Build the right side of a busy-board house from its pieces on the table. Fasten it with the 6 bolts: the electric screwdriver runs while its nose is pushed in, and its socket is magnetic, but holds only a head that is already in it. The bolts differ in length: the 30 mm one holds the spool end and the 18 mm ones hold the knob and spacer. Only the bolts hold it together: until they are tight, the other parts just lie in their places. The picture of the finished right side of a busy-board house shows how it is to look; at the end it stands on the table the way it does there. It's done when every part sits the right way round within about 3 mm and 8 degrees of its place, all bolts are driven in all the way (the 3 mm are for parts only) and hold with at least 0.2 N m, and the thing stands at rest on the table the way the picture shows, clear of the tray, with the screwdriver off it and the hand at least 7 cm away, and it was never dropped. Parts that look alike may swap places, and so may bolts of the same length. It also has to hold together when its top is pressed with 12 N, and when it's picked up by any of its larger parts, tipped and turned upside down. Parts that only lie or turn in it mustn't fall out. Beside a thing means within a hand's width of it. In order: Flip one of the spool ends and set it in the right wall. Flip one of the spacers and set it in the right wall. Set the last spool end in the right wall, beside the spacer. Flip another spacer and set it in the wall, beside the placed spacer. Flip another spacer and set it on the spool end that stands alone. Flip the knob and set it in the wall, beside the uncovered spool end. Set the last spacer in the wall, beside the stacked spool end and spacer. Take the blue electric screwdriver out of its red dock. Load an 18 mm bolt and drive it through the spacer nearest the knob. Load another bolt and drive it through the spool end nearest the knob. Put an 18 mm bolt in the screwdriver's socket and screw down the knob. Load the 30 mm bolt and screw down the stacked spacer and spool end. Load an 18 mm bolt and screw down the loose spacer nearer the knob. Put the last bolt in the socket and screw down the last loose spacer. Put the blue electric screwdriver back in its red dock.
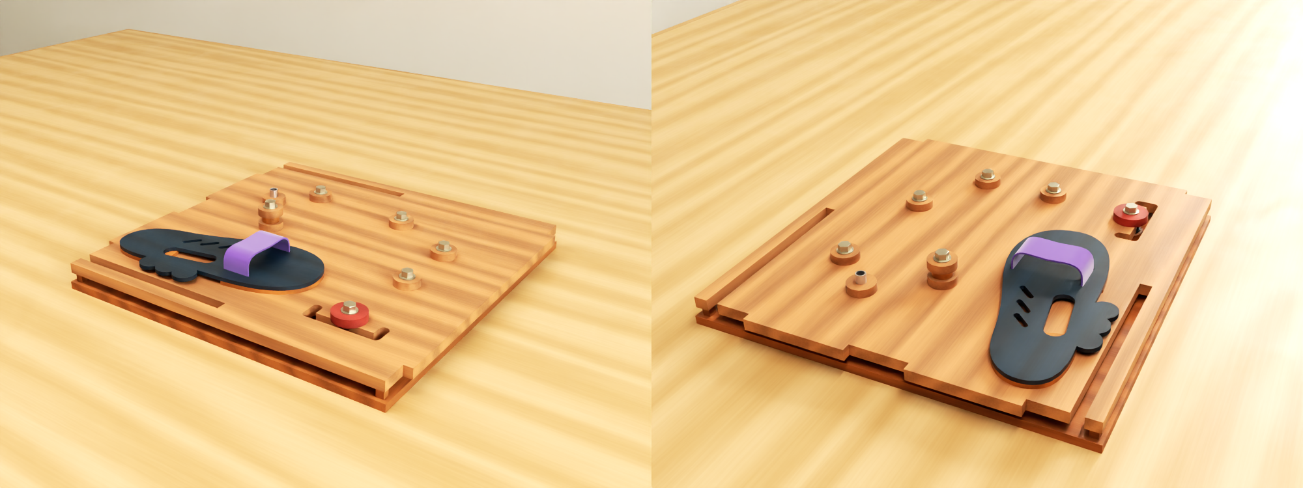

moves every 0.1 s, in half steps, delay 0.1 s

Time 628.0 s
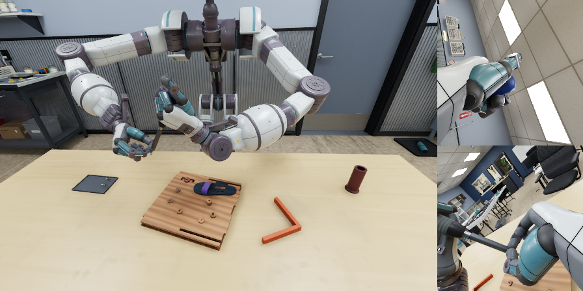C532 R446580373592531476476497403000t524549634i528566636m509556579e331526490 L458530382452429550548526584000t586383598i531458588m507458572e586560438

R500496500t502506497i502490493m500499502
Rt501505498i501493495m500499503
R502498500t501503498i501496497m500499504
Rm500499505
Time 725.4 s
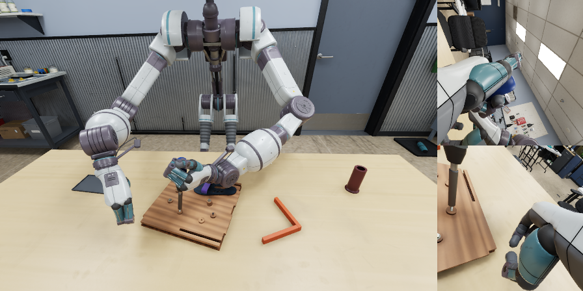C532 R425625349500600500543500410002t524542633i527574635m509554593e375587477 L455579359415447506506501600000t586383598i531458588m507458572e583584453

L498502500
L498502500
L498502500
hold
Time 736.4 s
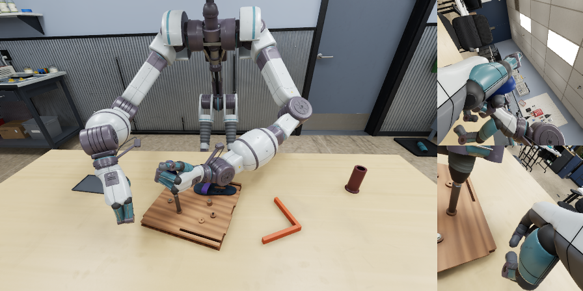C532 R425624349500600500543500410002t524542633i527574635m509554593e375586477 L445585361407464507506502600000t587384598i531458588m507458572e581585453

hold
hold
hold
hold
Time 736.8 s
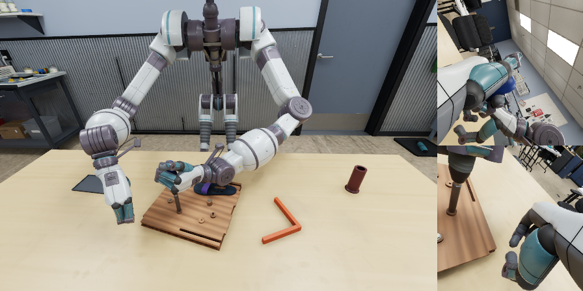C532 R425624349500600500543500410002t524542633i527574635m509554593e375586477 L445585361407464507506502600000t587384598i531458588m507458572e581585453

hold
hold
hold
hold
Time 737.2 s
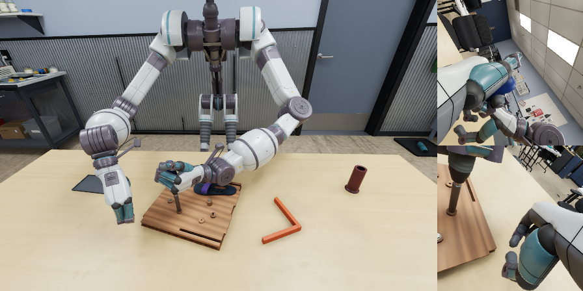C532 R425624349500600500543500410002t524542633i527574635m509554593e375586477 L445585361407464507506502600000t587384598i531458588m507458572e581585453

hold
hold
hold
hold
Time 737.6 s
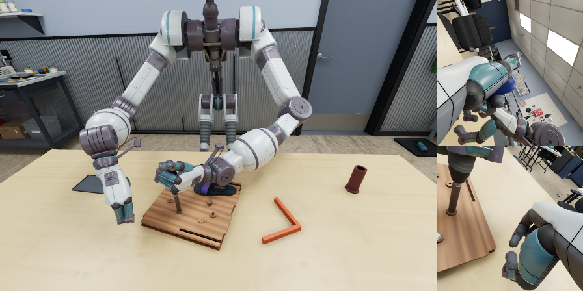C532 R425624349500600500543500410002t524542633i527574635m509554593e375586477 L445585361407464507506502600000t587384598i531458588m507458572e581585453

hold
hold
hold
hold
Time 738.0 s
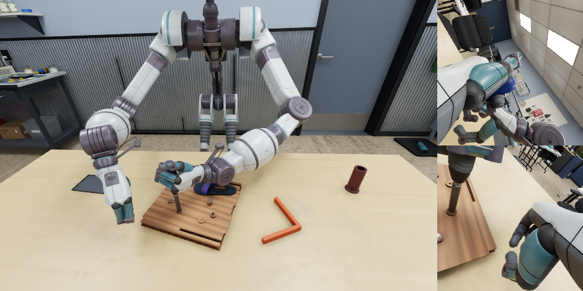C532 R425624349500600500543500410002t524542633i527574635m509554593e375586477 L445585361407464507506502600000t587384598i531458588m507458572e581585453

hold
hold
hold
hold
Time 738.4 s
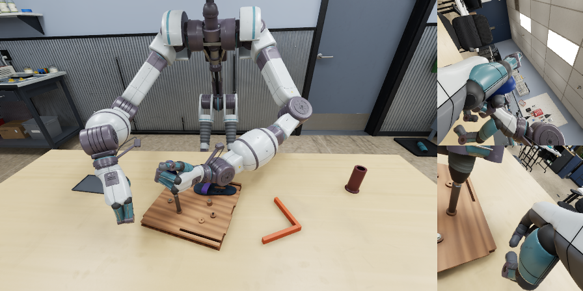C532 R425624349500600500543500410002t524542633i527574635m509554593e375586477 L445585361407464507506502600000t587384598i531458588m507458572e581585453

hold
hold
hold
hold
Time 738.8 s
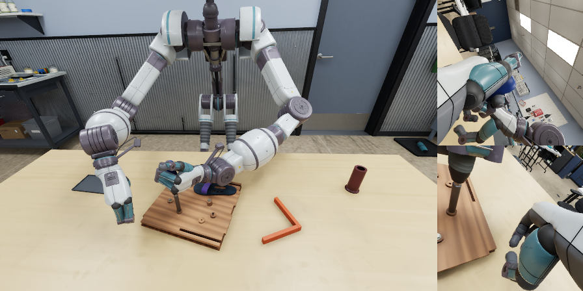C532 R425624349500600500543500410002t524542633i527574635m509554593e375586477 L445585361407464507506502600000t587384598i531458588m507458572e581585453

hold
hold
hold
hold
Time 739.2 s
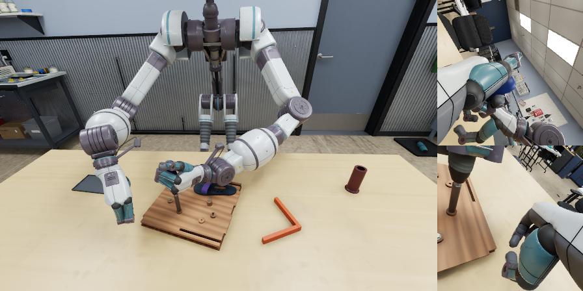C532 R425624349500600500543500410002t524542633i527574635m509554593e375586477 L445585361407464507506502600000t587384598i531458588m507458572e581585453

hold
hold
hold
hold
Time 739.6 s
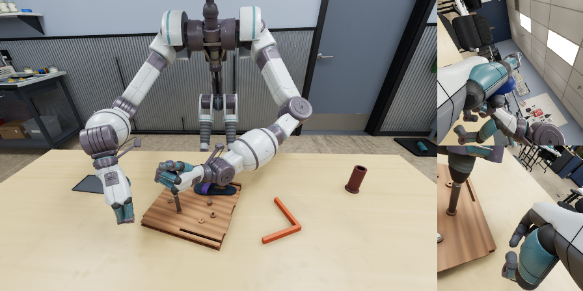C532 R425624349500600500543500410002t524542633i527574635m509554593e375586477 L445585361407464507506502600000t587384598i531458588m507458572e581585453

hold
hold
hold
hold
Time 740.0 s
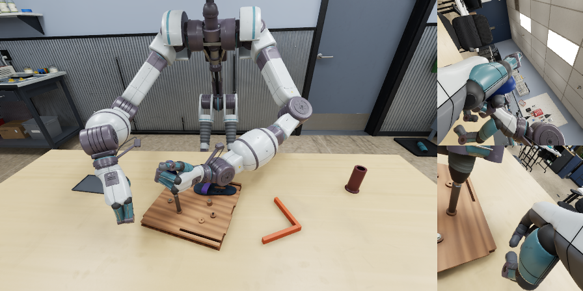C532 R425624349500600500543500410002t524542633i527574635m509554593e375586477 L445585361407464507506502600000t587384598i531458588m507458572e581585453

hold
hold
hold
hold
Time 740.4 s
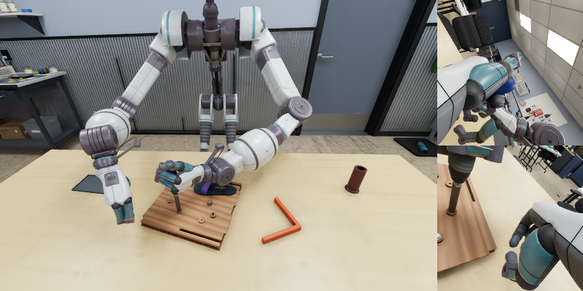C532 R425624349500600500543500410002t524542633i527574635m509554593e375586477 L445585361407464507506502600000t587384598i531458588m507458572e581585453

hold
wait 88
R500488498
R498470498500498500500
R492468507500488500500 L504486500
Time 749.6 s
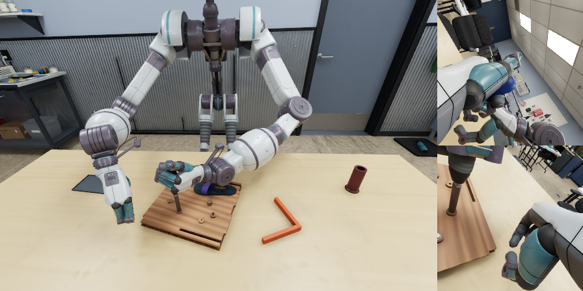C532 R425622349500600500543500410002t524542633i527574635m509554593e375585477 L445585361407464507506502600000t587384598i531458588m507458572e581585453

R485482517500476500500 L504458502
R478492524500468500500 L500438500
R474496530500466500500 L498428500
R474498532502464498500 L498438500
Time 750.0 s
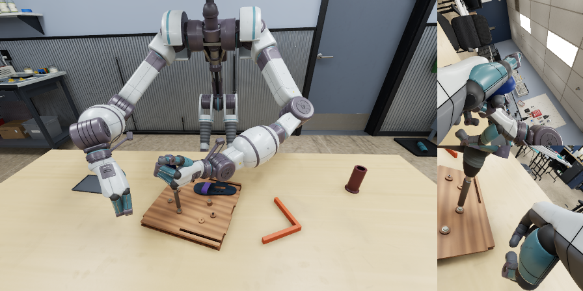C532 R422618353499600499559500420002t524542633i527574635m509554593e369583479 L446576361408462507506502600000t587383598i531458588m507458572e583584454

R474502532502464498500 L498452500
R476502530502464500500 L502454506498506506500
R476502532502464500500 L509450515497512512500
R478500530502464500500 L514446525497518518500
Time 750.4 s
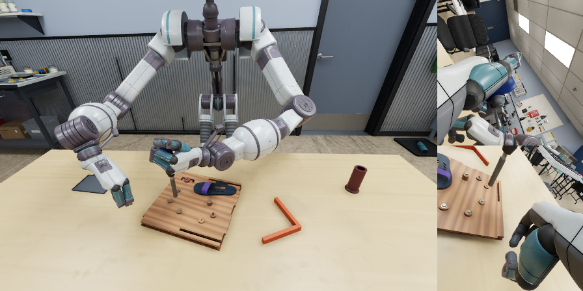C532 R417619360499600499579500438002t524542633i527574635m509554593e365580481 L446565362409459509509503600000t587383598i531458588m507458572e585581451

R476502530502464500500 L514446531495522520500
R476500530502464500500 L514448531494524523500
R476500530502464500500 L516448531496524522500
R476502530502464500500 L516450533496524522500
